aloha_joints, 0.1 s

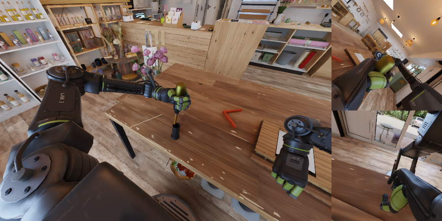R joints 95 38 -113 84 -66 107 60, 403 -288 68, -3 -35 -94, -99 15 -2, 19, tips 17 23 107, 17 70 108, 6 44 74, -10 40 66, -21 39 59. L joints 99 62 -119 102 20 66 147, 367 132 279, -70 -71 7, -71 69 -14, 0, tips 36 -64 103, 20 -36 74, 6 -36 74, -9 -31 71, -20 -29 70. Torso joints 332. Base. Head 31 45. Camera 92 43 543, 60 37 -71, 52 -85 0
[1.731, 1.089, -2.083, 1.776, 0.349, 1.144, 2.572, 0.00, 0.036, -0.064, 0.103, 0.020, -0.036, 0.074, 0.006, -0.036, 0.074, -0.009, -0.031, 0.071, -0.020, -0.029, 0.070, 1.654, 0.669, -1.969, 1.474, -1.153, 1.863, 1.039, 0.19, 0.017, 0.023, 0.107, 0.017, 0.070, 0.108, 0.006, 0.044, 0.074, -0.010, 0.040, 0.066, -0.021, 0.039, 0.059, 0.332, 0.000, 0.000, 0.000, 0.547, 0.785]

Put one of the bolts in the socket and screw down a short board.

[1.767, 1.100, -2.073, 1.789, 0.344, 1.131, 2.613, 0.00, 0.034, -0.073, 0.097, 0.020, -0.043, 0.056, 0.006, -0.044, 0.053, -0.010, -0.042, 0.047, -0.022, -0.040, 0.045, 1.653, 0.669, -1.969, 1.474, -1.153, 1.863, 1.039, 0.19, 0.017, 0.023, 0.107, 0.017, 0.070, 0.108, 0.006, 0.044, 0.074, -0.010, 0.040, 0.065, -0.021, 0.039, 0.059, 0.332, 0.000, 0.000, 0.000, 0.545, 0.785]
